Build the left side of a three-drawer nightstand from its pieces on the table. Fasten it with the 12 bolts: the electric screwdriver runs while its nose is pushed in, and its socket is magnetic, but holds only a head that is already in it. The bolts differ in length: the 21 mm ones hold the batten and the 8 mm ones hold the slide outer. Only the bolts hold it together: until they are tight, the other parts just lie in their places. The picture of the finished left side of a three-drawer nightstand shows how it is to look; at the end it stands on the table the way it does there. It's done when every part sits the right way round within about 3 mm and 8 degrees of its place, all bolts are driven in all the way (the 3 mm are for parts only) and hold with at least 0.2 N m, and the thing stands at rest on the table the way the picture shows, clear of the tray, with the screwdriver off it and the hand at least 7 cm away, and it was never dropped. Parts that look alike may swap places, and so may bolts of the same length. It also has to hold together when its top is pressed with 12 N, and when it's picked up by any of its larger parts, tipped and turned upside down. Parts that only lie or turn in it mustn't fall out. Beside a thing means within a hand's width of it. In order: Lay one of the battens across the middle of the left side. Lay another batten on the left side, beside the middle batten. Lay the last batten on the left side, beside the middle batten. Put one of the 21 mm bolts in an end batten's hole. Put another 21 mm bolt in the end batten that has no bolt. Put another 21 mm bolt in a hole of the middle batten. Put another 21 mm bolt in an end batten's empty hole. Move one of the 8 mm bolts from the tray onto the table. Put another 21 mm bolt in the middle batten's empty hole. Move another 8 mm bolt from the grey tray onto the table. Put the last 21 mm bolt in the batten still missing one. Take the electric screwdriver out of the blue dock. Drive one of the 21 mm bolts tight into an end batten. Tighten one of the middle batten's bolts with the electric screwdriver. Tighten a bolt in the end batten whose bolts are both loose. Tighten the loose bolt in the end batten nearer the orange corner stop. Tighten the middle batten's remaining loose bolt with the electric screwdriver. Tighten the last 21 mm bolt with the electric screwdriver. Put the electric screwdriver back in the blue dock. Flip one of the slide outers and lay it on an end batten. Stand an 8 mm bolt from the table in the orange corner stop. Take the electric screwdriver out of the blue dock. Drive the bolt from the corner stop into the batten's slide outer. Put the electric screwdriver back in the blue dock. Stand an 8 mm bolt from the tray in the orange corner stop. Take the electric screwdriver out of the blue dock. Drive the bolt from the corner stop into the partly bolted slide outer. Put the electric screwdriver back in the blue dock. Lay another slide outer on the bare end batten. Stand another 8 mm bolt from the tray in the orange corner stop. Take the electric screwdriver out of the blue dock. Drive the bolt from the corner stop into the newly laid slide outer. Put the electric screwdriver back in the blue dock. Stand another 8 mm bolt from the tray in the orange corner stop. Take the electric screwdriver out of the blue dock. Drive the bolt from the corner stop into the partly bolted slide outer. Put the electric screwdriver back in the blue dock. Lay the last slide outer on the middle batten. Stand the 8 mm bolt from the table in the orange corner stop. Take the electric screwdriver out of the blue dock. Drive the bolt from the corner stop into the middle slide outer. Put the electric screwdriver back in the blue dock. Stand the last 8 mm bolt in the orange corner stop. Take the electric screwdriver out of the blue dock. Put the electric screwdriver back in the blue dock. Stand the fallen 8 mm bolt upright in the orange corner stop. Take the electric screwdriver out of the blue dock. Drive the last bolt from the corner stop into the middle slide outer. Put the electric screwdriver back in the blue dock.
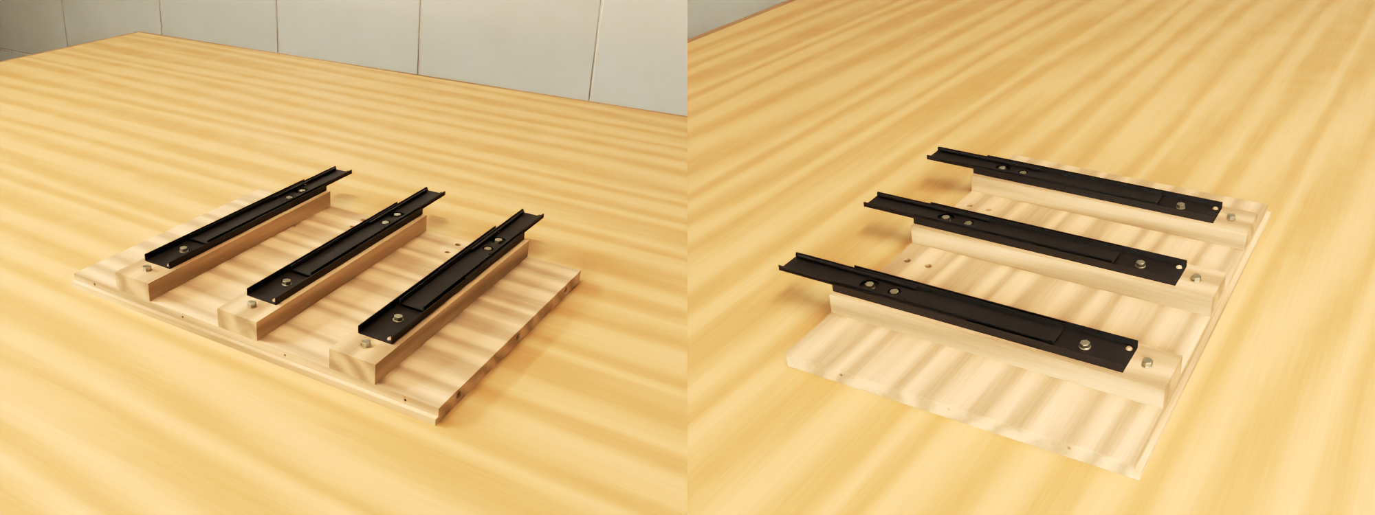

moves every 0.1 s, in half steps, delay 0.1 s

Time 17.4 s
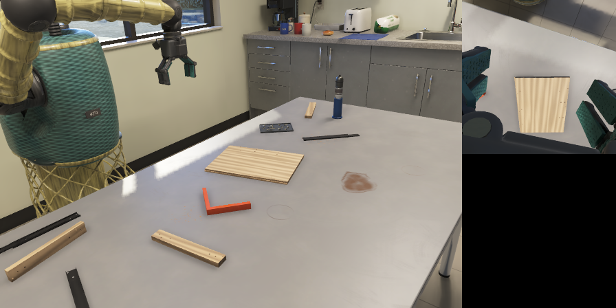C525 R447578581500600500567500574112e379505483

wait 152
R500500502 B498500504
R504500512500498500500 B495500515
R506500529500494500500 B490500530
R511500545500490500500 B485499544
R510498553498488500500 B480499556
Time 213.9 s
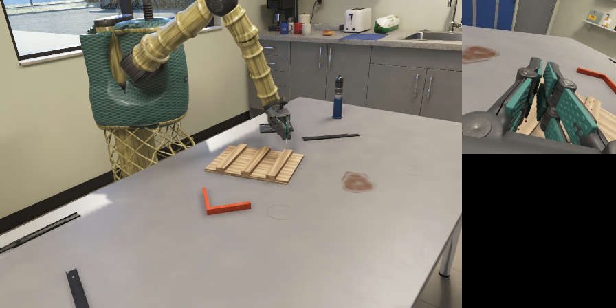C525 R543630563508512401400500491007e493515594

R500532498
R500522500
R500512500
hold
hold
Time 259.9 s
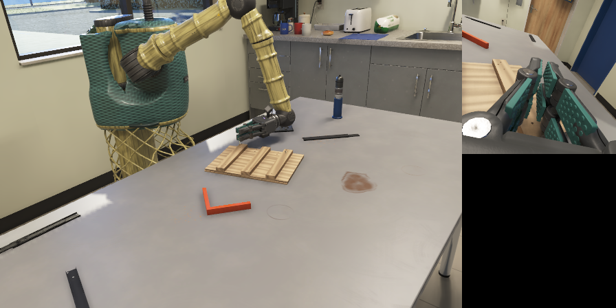C525 R502634582418505443443499582006e509519627

R502490502503500495500
R505486505507500491500
R509486509512500484500
R516484512517500477500
R518482516522500471500e448436465
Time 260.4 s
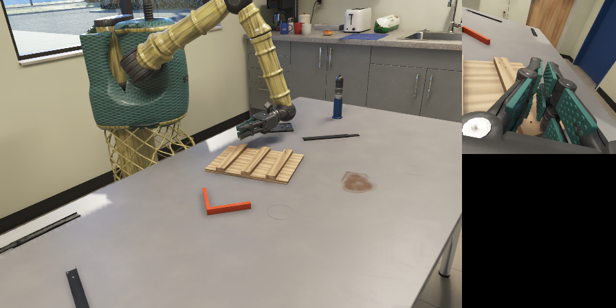C525 R504631583419514444443499582006e505512625

R523486519527500464500
R527490522530500457500
R532498526532498455500
R536504527534498453500e419448429
R537512529536500452500
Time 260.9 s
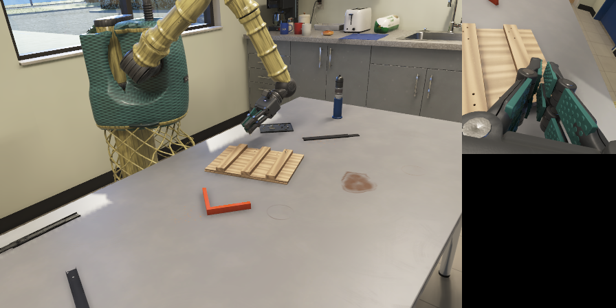C525 R512629589434559453441498581006e484492610

R539520529535500450500
R539528531535500450500
R537534529534500453500
R530540524530500459500e446514421
R525544519527500464500
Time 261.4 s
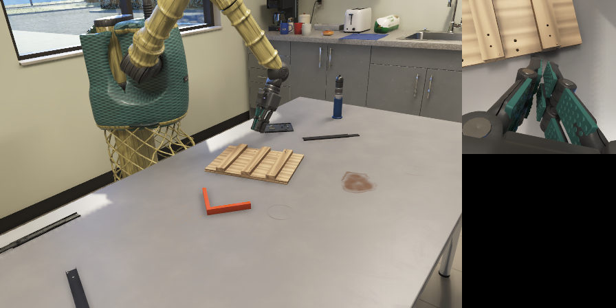C525 R522636597468592478440499580006e467489589

R521542517522500469500
R514534514517500475500
R509526509510500484500
R505520503507500491500e495514477
R502512502503500495500
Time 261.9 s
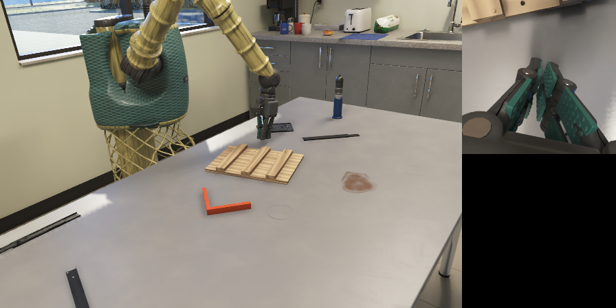C525 R527645601490599493440500580006e462494579

hold
hold
hold
hold
hold
hold
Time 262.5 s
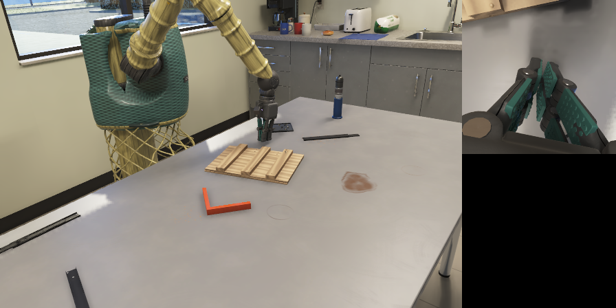C525 R527646601491599494440499580006e462494579

R500502500
R500504500
R500506498
R500506498
R500504500
R500504502
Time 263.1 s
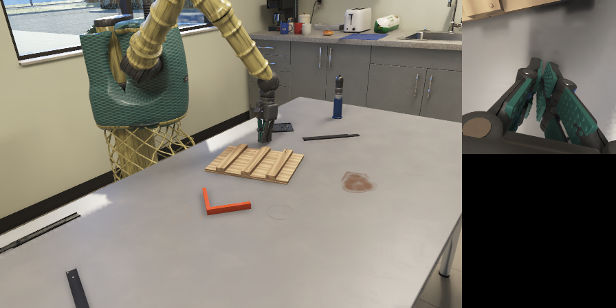C525 R527648600491599494440499580006e463495579

R500504502
R500506500
R500506500
R500506500
R500500500
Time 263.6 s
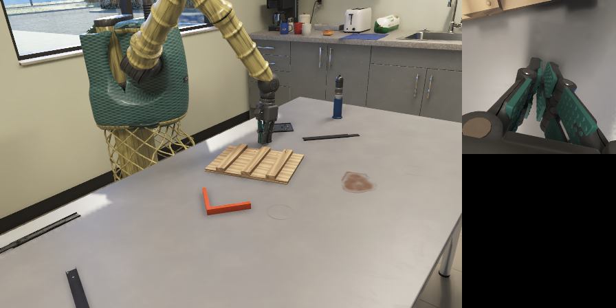C525 R527649600491599494440500580006e464496579

hold
hold
hold
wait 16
R500500502500500500506
hold
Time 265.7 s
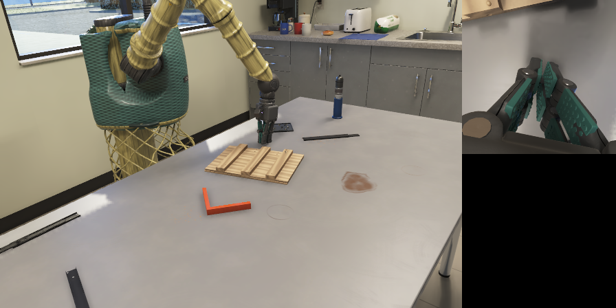C525 R527649600491599494440499580011e464495579

R502500500
R500498500
R500494500
R498488500502500498500
R496480499505500493515
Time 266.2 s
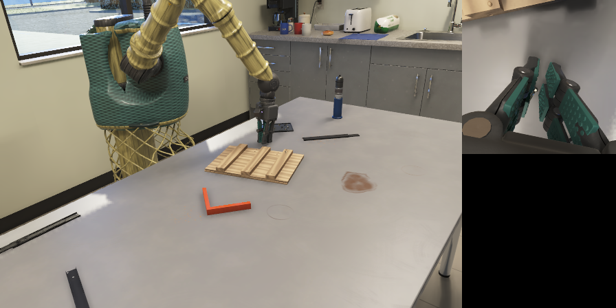C525 R527648600492599494440499580013e462495579

R495480497505500491500
R495484497505502493500
R498490500503502495500
R500496500
hold
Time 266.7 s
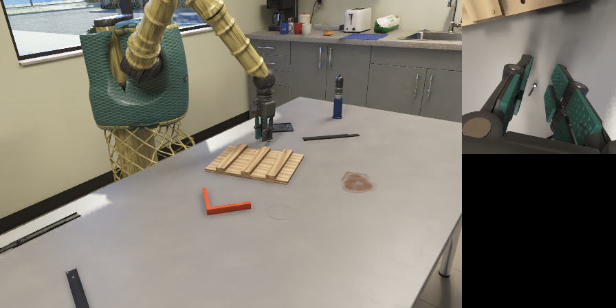C525 R526644599497600498440500580028e456493575

hold
hold
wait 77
R500496502
R500492502
R500492502
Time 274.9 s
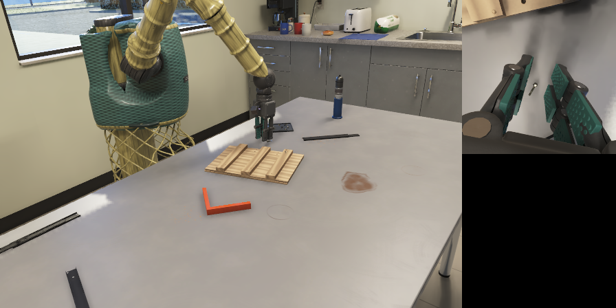C525 R526643600497600498440500580028e456493575

R500492500
hold
hold
hold
R500502502
R500506502
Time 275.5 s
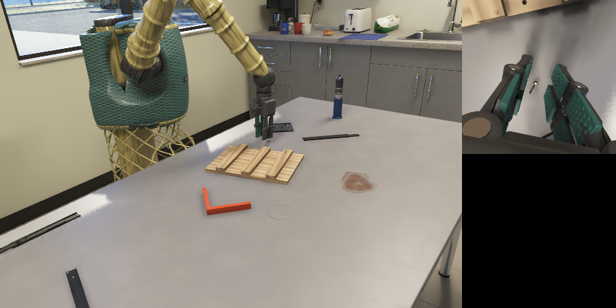C525 R526643600497600498440500580028e455492575

R500508500
R500506500
hold
hold
hold
hold
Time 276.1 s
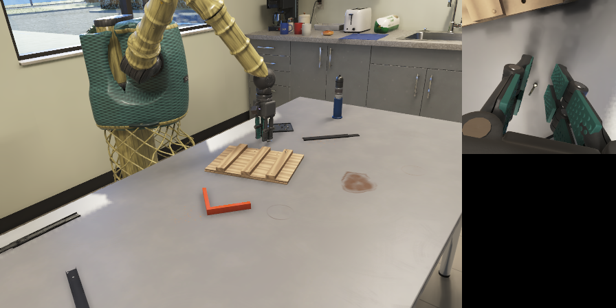C525 R526644600497600498440500580028e456493575

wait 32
R498502502500502500492
R498502502500506500500
R499504504500510500488
R499506504500516500500
R497510505500518500500e511500508
R496510503500516500500
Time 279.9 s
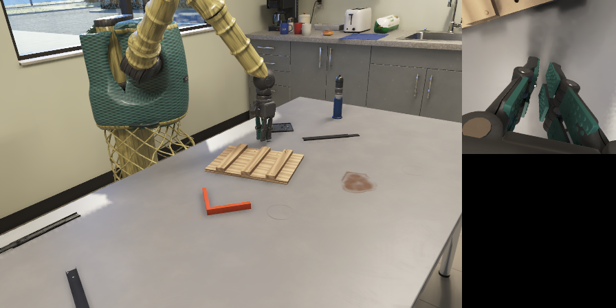C525 R526645600497600498447500585013e458492577

R498510500500514500500
R500510500
R500510502
R498510500500500500503
R498506500
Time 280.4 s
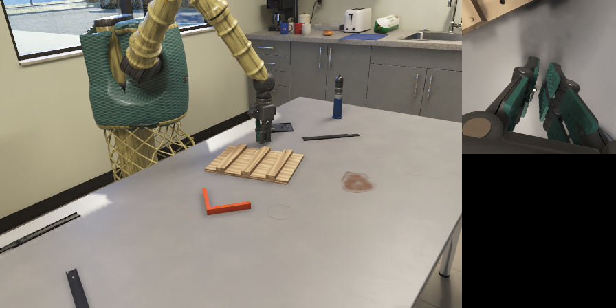C525 R525648601497600499455500590013e461493579

R500504500500500500497
R500502502
R500504500
R498504500
R500500500
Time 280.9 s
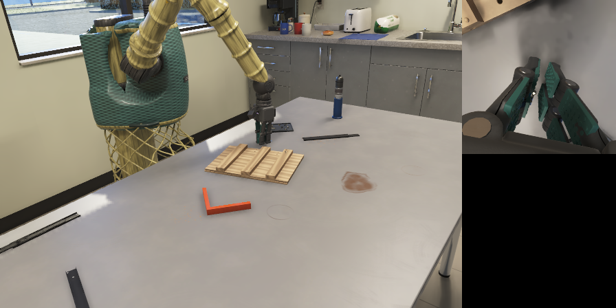C525 R525649600497600499456500590011e461493579

hold
hold
hold
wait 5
R498502500500500500489
hold
